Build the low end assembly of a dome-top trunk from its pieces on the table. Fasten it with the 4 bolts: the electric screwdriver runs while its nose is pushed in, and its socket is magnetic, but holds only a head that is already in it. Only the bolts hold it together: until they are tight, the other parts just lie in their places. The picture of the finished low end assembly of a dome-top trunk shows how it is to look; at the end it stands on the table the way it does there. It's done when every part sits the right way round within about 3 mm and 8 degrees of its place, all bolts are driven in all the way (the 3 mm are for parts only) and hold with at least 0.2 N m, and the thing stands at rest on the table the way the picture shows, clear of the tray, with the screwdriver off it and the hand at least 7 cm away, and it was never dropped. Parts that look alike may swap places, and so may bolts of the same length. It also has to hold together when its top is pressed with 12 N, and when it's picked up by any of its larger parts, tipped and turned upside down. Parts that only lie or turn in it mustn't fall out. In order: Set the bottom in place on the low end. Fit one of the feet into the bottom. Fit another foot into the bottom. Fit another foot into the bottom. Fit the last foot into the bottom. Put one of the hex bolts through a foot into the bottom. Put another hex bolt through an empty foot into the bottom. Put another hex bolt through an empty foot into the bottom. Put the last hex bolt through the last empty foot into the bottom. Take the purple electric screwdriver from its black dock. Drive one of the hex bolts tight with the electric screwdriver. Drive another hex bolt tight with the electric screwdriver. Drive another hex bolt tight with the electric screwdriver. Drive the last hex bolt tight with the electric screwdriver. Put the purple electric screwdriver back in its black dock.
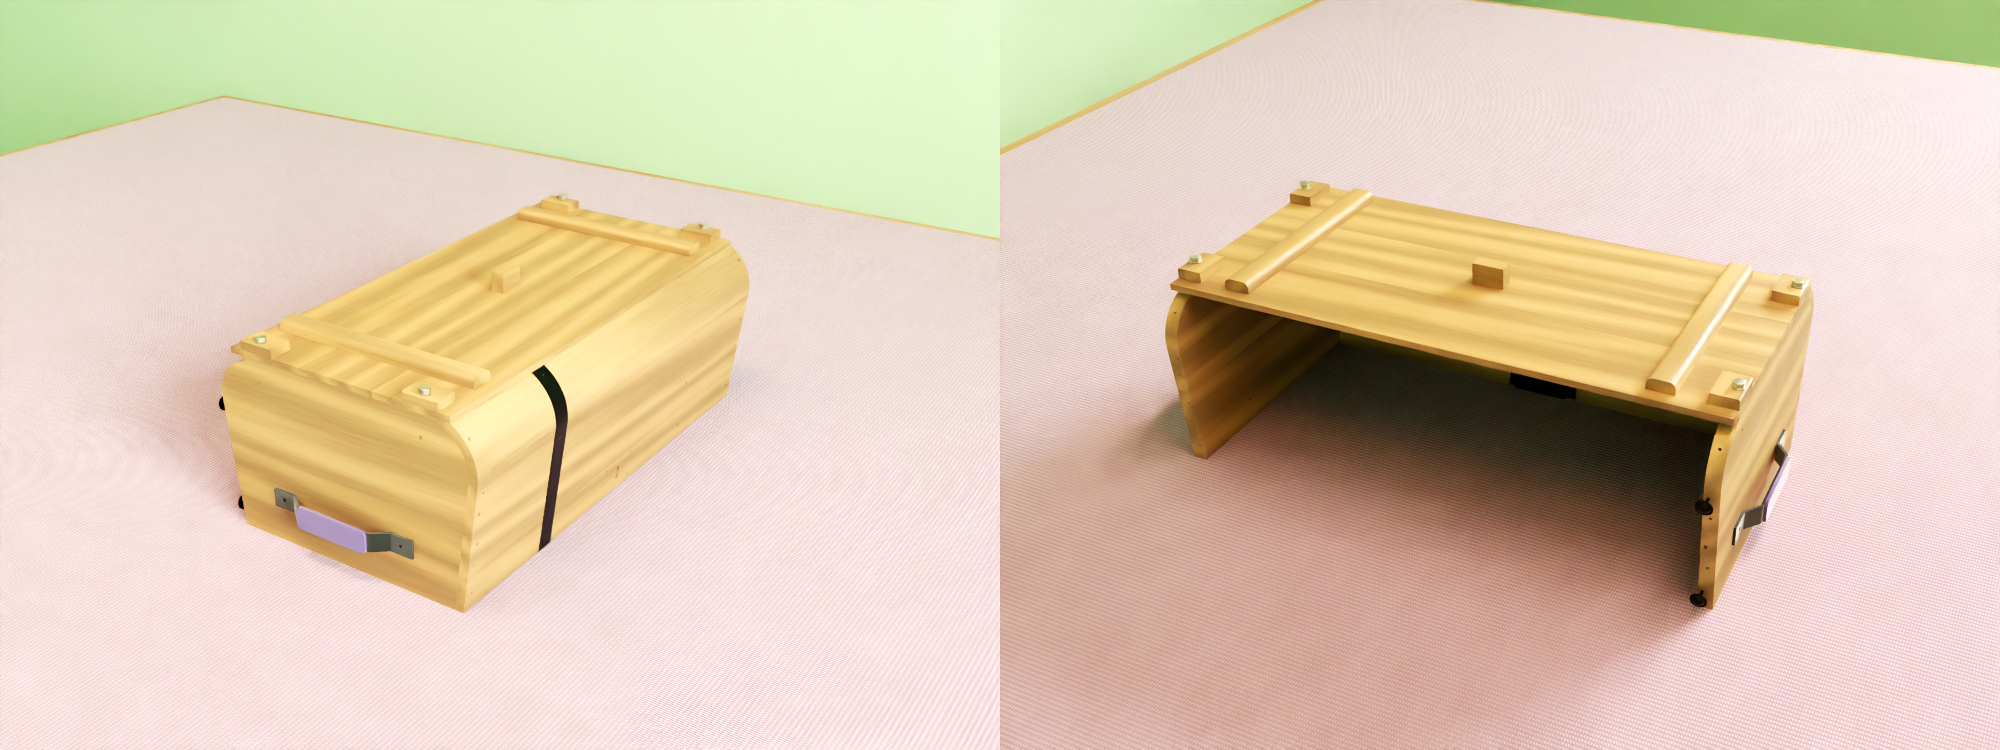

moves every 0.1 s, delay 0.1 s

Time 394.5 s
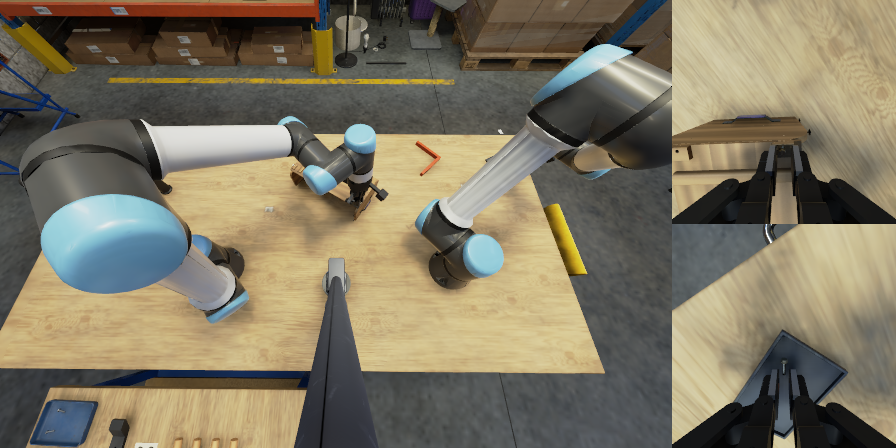C568 R689705401497600503450501413009 L519677342508600496442502419013

R500503500
R500502500
R500502500
R500502500
R500503500
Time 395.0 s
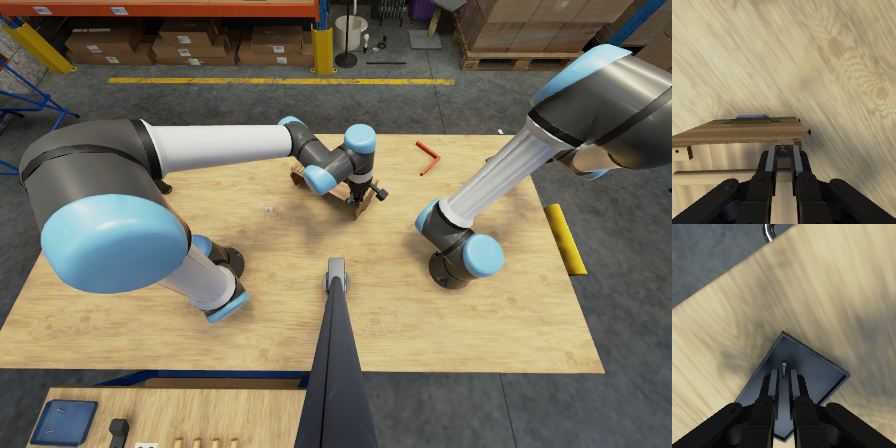C568 R689706401497600503450501413009 L519677342508600496442502419013

R500503500
R500500500
hold
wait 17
R500500500500500500491
hold
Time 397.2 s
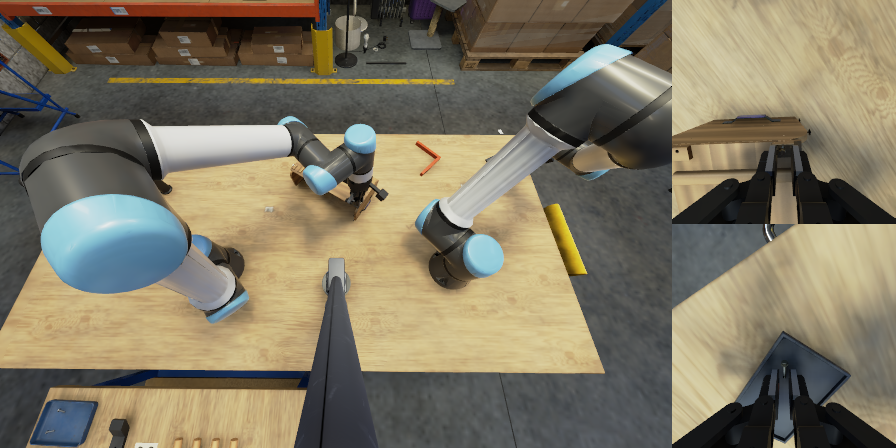C568 R689706401497600503450501413009 L519677342508600496442502419013

hold
R500501501
hold
R500501500
hold
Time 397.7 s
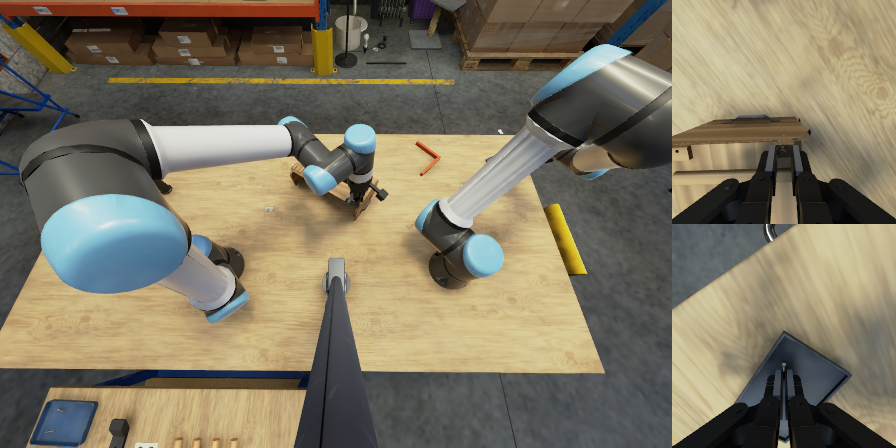C568 R689706402497600503450501413002 L519677342508600496442502419013

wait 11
R500500500
R500495499 L500495500
R500488499 L500490499
R497483501501498501500 L501487500
R492483502501495502500 L501486503
R481485502503489503500 L501486511
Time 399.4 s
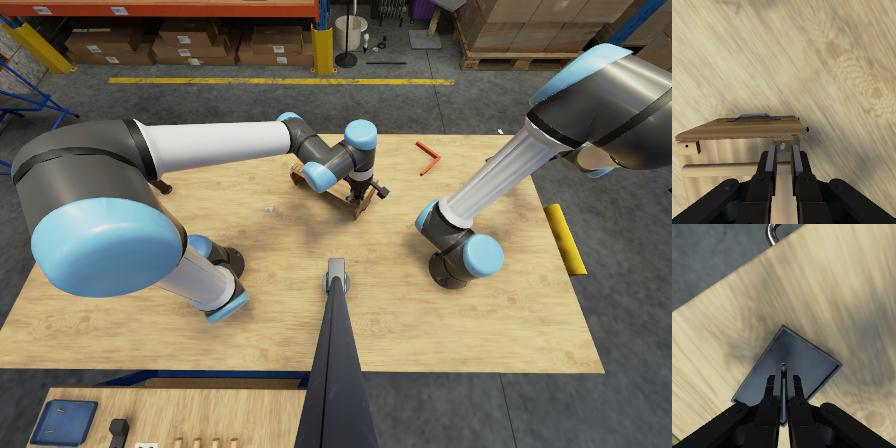C568 R688701402496600504452501412002 L520673342508600496442502419013

R471487501506483505500 L500488518
R464490502508480506500 L501489524
R459491504509477507500 L501487529500500500503
R457492504510476507500 L503487533500500500503
R456491503511477506500 L504488537500500501495
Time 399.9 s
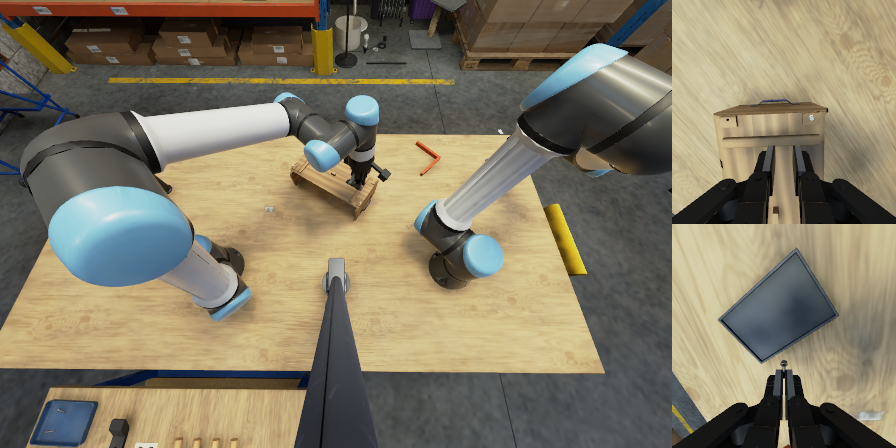C568 R670694403484598513485510402002 L520665355508600496442502419016

R457491503512477506500 L505490538
R458491504512477505500 L505490538
R458491503513478505500 L503490538
R457490503514478504500 L501489539
R457490504515478503500 L501488539
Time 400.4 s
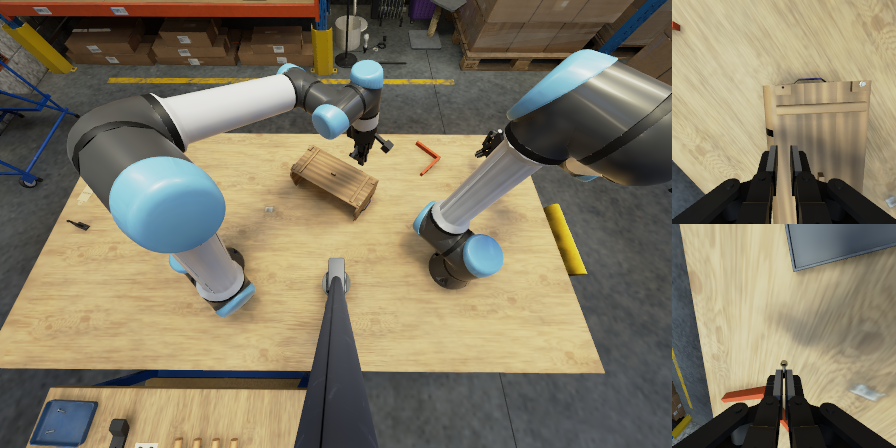C568 R646689405468592524525533409002 L522659376507600496442501419012

R458490504516478503500 L502487539
R459490504516479503500 L501487540
R459490504516480502500 L500487541
R459488504518480501500 L500488540
R460487503518481501500 L501490537
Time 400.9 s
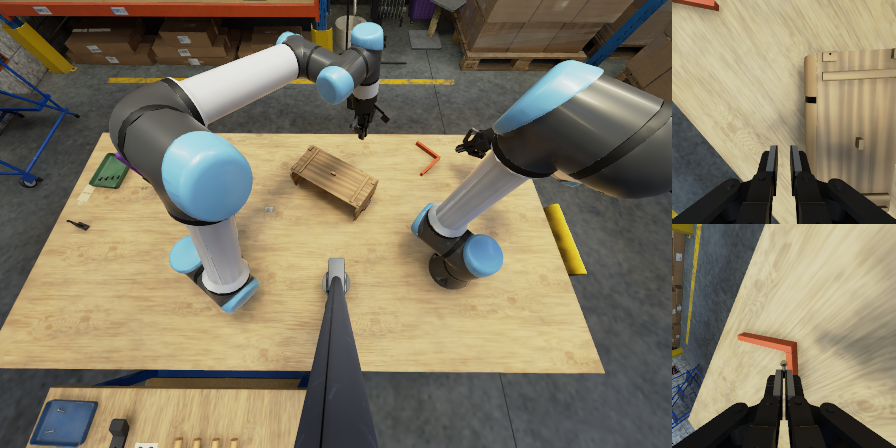C568 R623684407454582535555557439002 L523652398507600496442501419012

R458488502519481501500 L503491535
R457491502520482501500 L504493532
R459492501520483500500 L504495528
R460492501521483499500 L505496525
R461491502521484499500 L507501516500500500500
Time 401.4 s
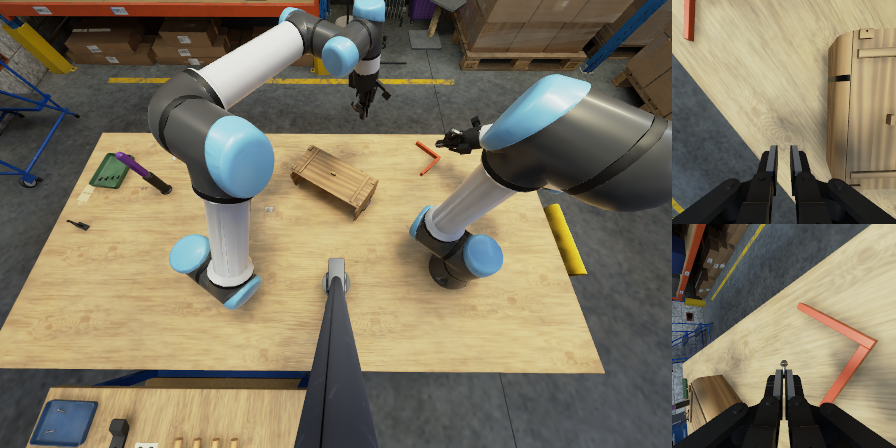C568 R601678408441568544569570484002 L524648415507600496442501419012

R459489503521484499500 L508507507
R458488503522485498500 L509511500
R459489503523486498500 L508511496
R460492504523487498500 L507510495500500500500
R460494505524488498500 L505508496
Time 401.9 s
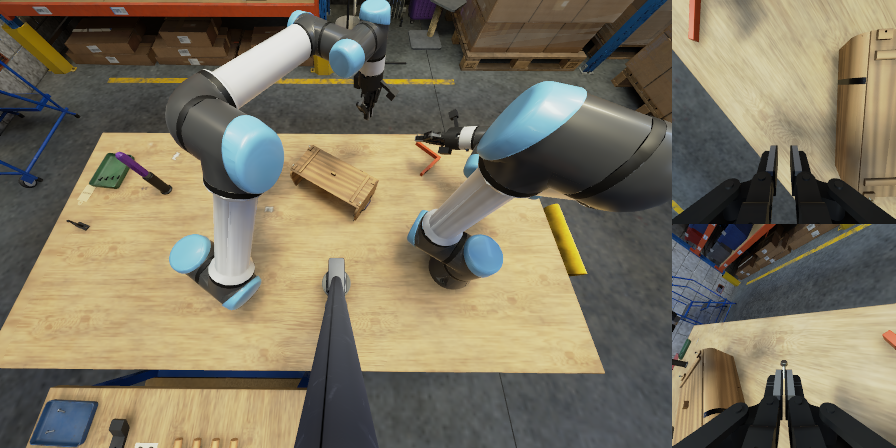C568 R578672409431552550570563532002 L529652417507600496442501419012

R460494503524489498500 L502505498
R460493502524490497500
R459491503525490497500
R458489503525491498500
R461490503524492498500
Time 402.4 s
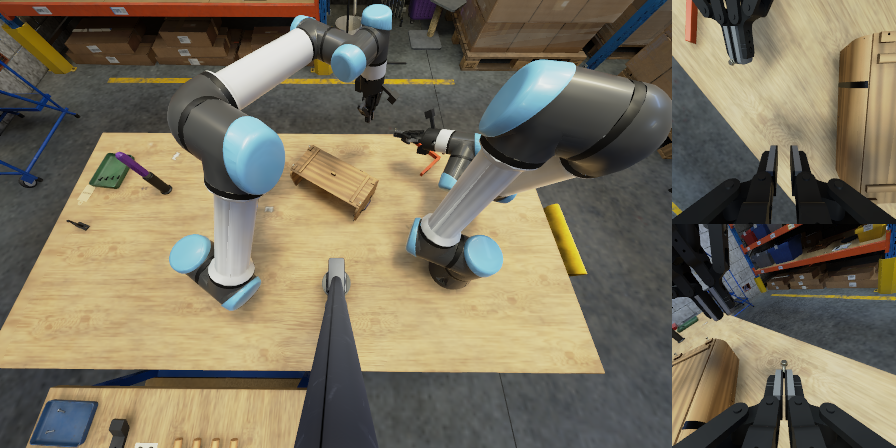C568 R556668411424535555565535568002 L529654416507600496442501419012

R465491503523493498500
R471493502519495498500
R477495501515496499500
R481496501512497500500
R484497501510498500500
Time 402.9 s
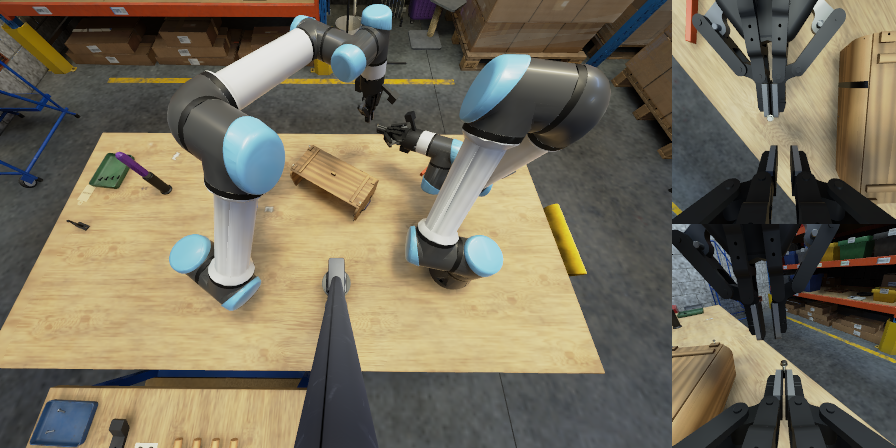C568 R540664412420520556558506581002 L529654416507600496442501419012

R491498501506499500500
hold
R500500501500500500500
hold
hold
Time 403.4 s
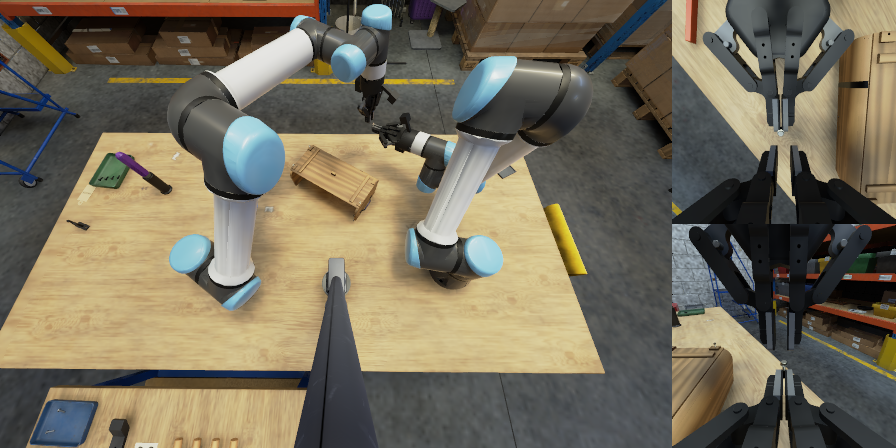C568 R536663413419516556557500582002 L529654416507600496442501419012

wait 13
L501501500
L503502499
L505503498
L505502498
L504502498
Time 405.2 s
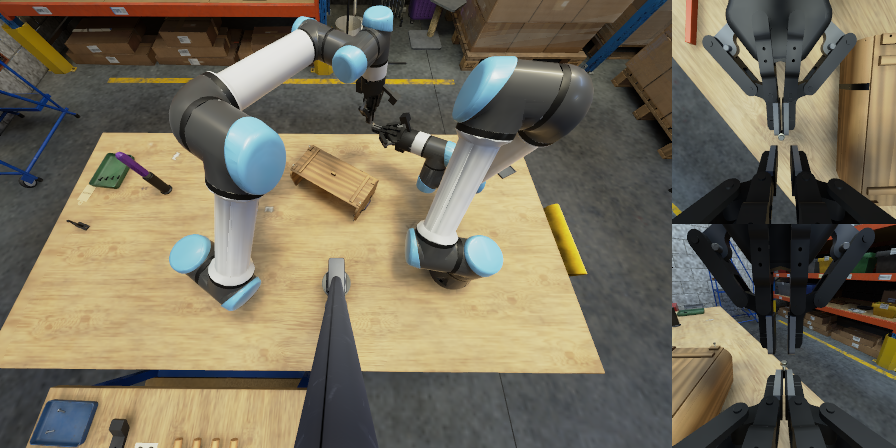C568 R536663413419516557557500582002 L531655416507600496442501419012

L504502497
L505503497
L505503498
L504502499
hold
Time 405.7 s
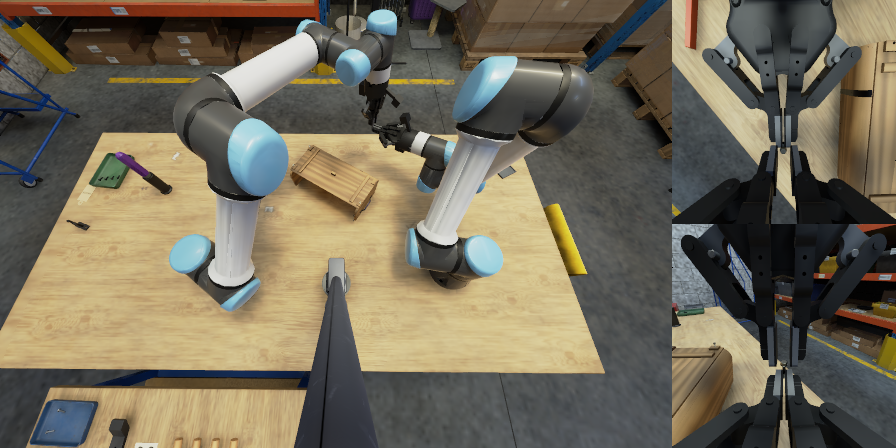C568 R536663413419516557557500582002 L533656415507600496442501419012

hold
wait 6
L499500500
hold
hold
hold
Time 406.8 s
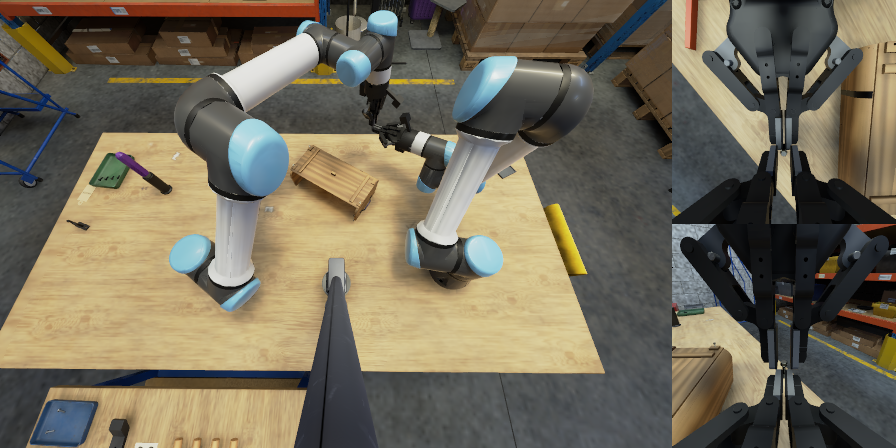C568 R536663413419516557557500582002 L533656415507600496442501419012

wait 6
L500501499
L500502499
L500502500
hold
L500501501
L500502500
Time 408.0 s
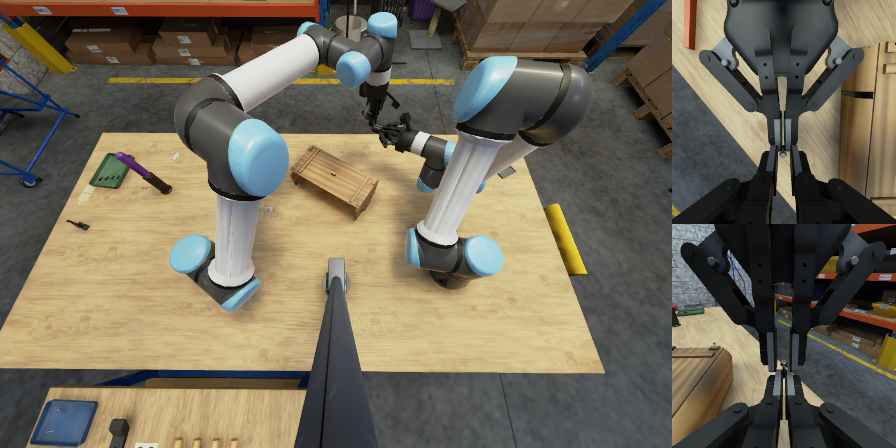C568 R536663413419516557557500582002 L533657415507600496442501419012

hold
L500502500
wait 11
L500501500500500500488
hold
hold
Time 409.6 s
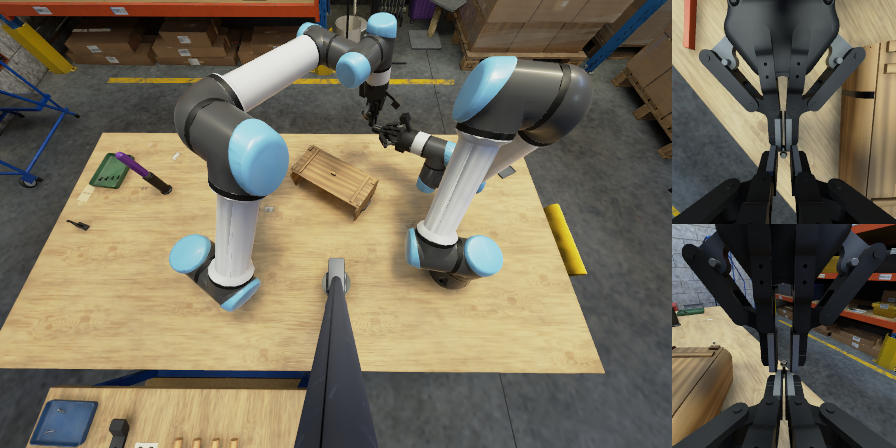C568 R536663413419516557557500582002 L533657415507600496442501419010

hold
hold
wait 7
R500499500500500500514
R500499500500500500505
hold
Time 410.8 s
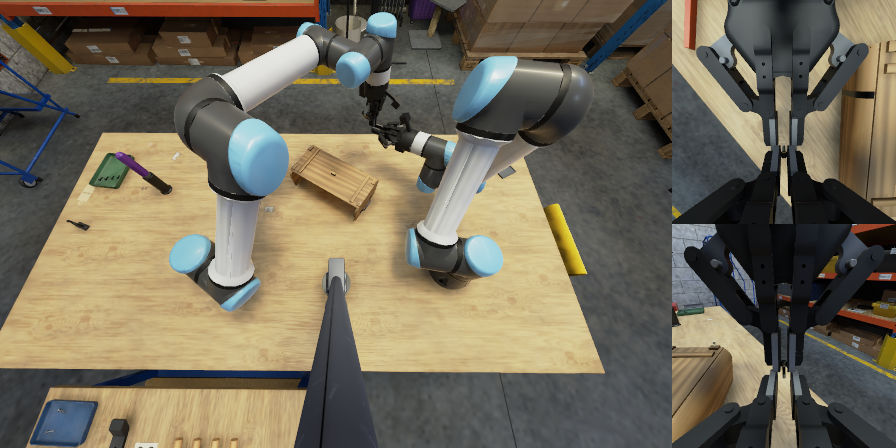C568 R536663413419516557557500582020 L533657415507600496442501419006

hold
hold
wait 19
R501500499 L500501500
R506499496 L499497500
R511499492 L498492500
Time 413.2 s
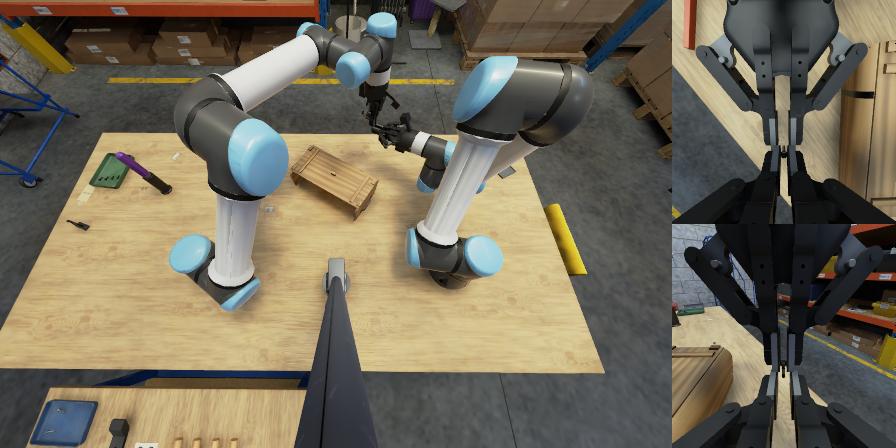C568 R537663412419516557557500582011 L533657415507600495442501419006

R515499491499500499500 L498490494
R518499492497500496500 L497493486
R519496493495500492500 L498498477
R519495492492500488500 L499502471
R519495492489500485500 L500504467
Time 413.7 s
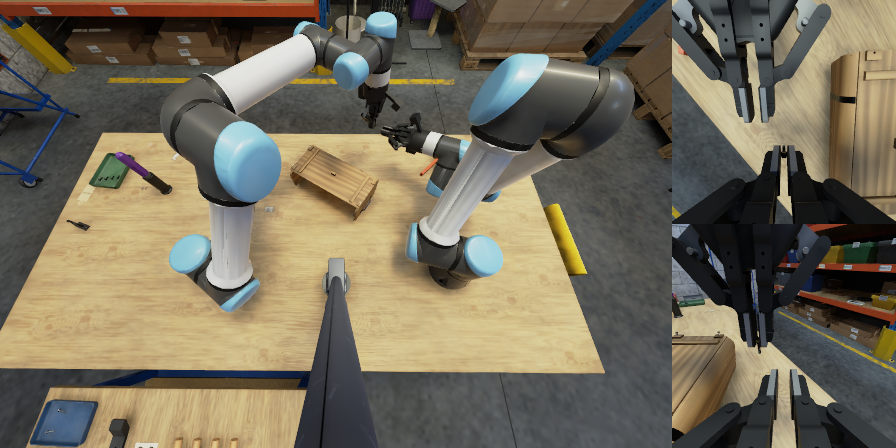C568 R546662408421525556557499582011 L532654407507600496442501419006

R519494492488500483500 L501504465
R519492491487501481500 L501504464
R521491490485501478500 L500506461
R525490489483501476500 L500508456
R528490489482501475500 L500508458
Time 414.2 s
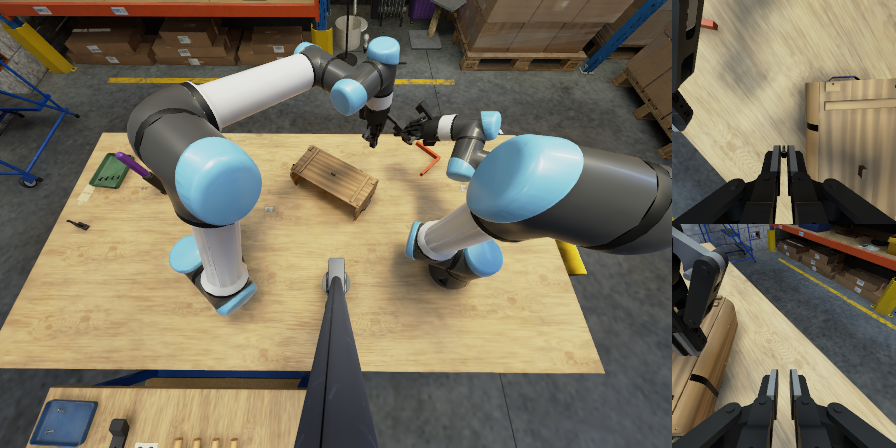C568 R557658404434559546556500583011 L532657387507600496442501419006

R529489490482501475500 L500508460
R528488491483500475500 L500509466
R526486491483500475500 L500510471
R525487490483501476500 L500512480
R525488490484501477500 L499514489
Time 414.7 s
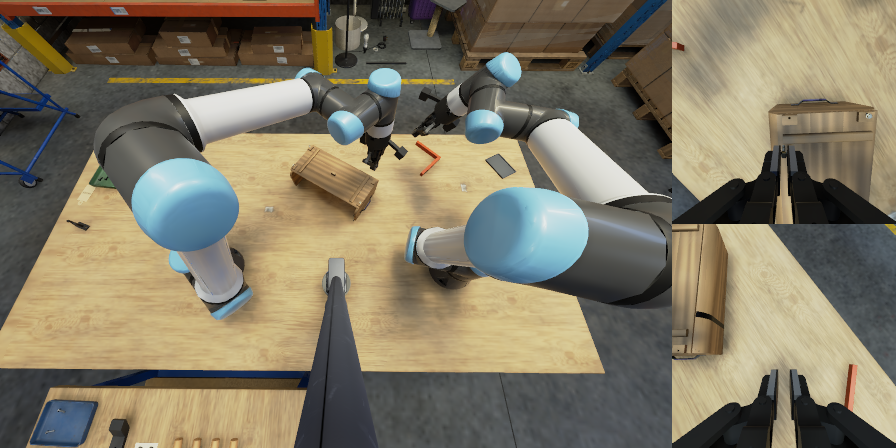C568 R572652398467592522557501582011 L532662368507600496442501419006

R523491493486500480500 L499516495
R518493496489500483500 L499515498
R513496498491500487500 L500513500
R510497499494500491500 L500511500
R506499500 L501507500
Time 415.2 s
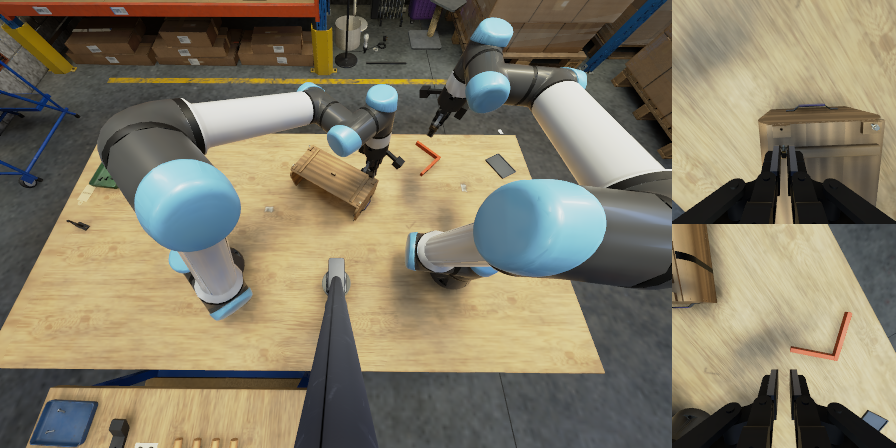C568 R582648394496600502557501582011 L532670366507600495442500419006

R502499501499500498500 L501502500
hold
hold
hold
hold
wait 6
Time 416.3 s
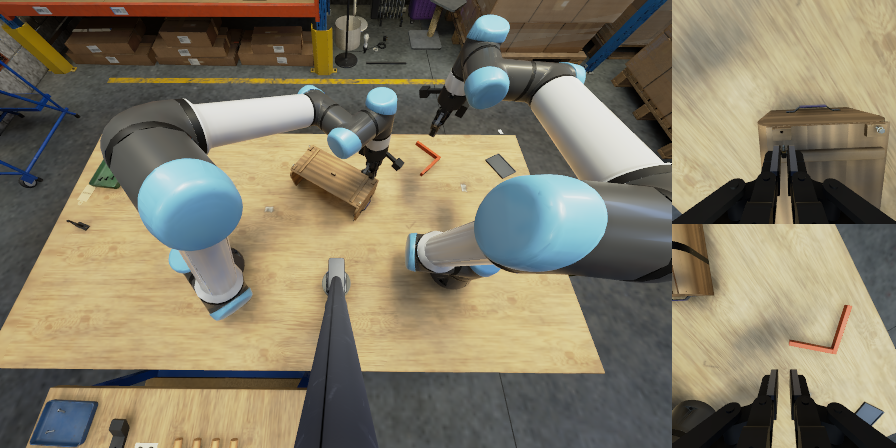C568 R583648394499600500557501582011 L532671366507600495442500419006

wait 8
L502502499499500500500
L504503498
L504503498
L504503498499500500500
L504503499
L504503499
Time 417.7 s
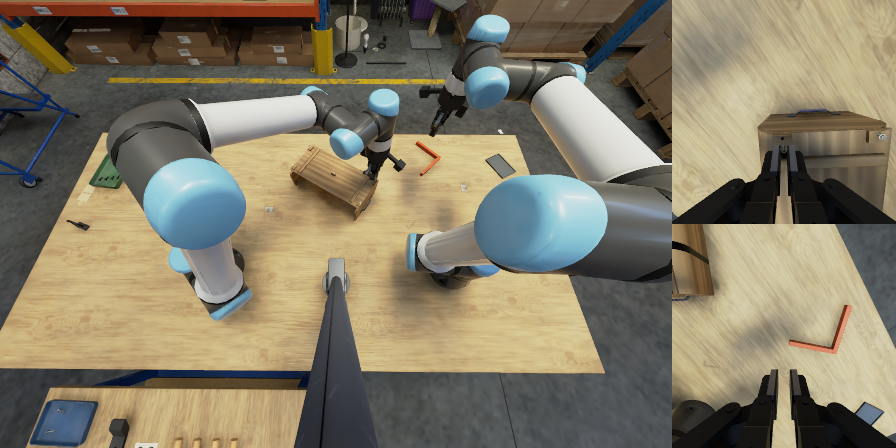C568 R583648394499600500557501582011 L534673365507600494442499419006

L502501499500500501500
hold
hold
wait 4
L500500500500500499500
L500501500501500498500
